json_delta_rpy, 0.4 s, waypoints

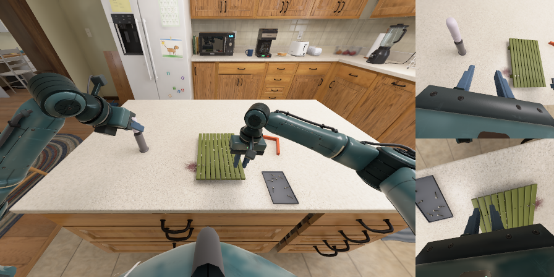R 463 -122 113, 0 9 -100, -2 100 9, 22. L 491 246 262, 64 -11 -76, -17 -98 0, 45. Base. Head 0 39. Camera 115 0 519, 78 0 -63, 0 -100 0

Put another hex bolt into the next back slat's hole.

{"right": {"position": {"x": -18.8, "y": -87.6, "z": -24.0}, "rotation": {"roll": -2.4, "pitch": 23.6, "yaw": -7.7}}, "left": {"position": {"x": -0.1, "y": -0.2, "z": 0.1}}, "base": {"forward": 0.0, "left": 0.1, "turn_left": 0.0}, "head": {"pan": -0.1, "tilt": 0.0}}
